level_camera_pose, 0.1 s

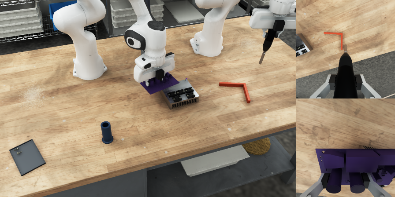R 30 805 996, -1 100 -1, 85 1 53, 57. L 518 586 1034, 1 100 -1, 100 -1 -3, 34. Camera 917, 0 68 74, 100 0 0
R507701499499600499585501553057 L629647509501600499600499497034

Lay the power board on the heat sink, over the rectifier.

R520701499500600499590500544047 L630646509500600499600500497000
